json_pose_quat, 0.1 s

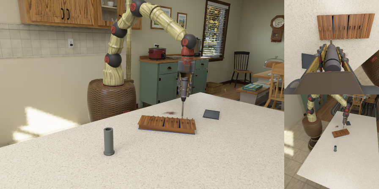R 649 75 189, -3 1 -100, -78 -63 2, 32. Base. Camera 1313 -823 474, -72 63 -27, 66 76 2
{"arm": {"position": [0.649, 0.075, 0.189], "rotation": [0.002, 0.903, -0.430, -0.015], "gripper": 0.032}, "base": [0.000, 0.000, 0.000]}

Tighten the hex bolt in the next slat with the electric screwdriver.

{"arm": {"position": [0.652, 0.072, 0.190], "gripper": 0.000}}
